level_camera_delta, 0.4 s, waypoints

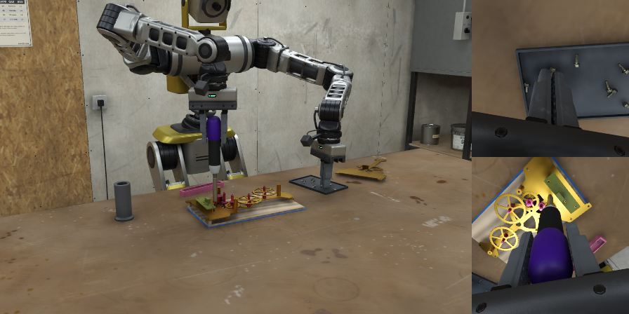R -54 255 1146, 0 100 1, -100 0 3, 35. L 254 429 1335, -4 100 -1, -37 0 93, 2. Base. Camera 450, 0 25 97, 100 1 0

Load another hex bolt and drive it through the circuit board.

R500509500500500500490 L463468501482502551501 B500500500
